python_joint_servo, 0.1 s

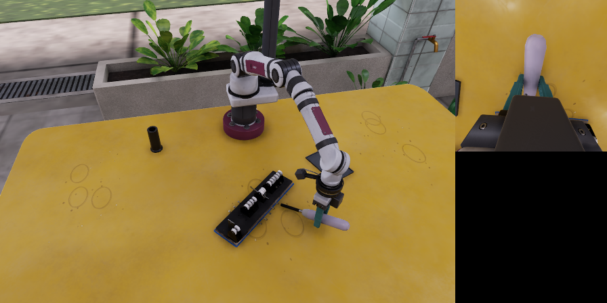R joints -12 63 56 -18 72 -49, 528 119 45, -1 3 -100, 64 -77 -3, 29. Camera 1053 -237 860, -73 11 -68, 18 98 -2
arm.servo_j([-0.209, 1.107, 0.970, -0.318, 1.249, -0.854])
arm.gripper.move(0.029)

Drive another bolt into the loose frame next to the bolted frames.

arm.servo_j([-0.207, 1.110, 0.965, -0.319, 1.252, -0.858])
arm.gripper.move(0.000)
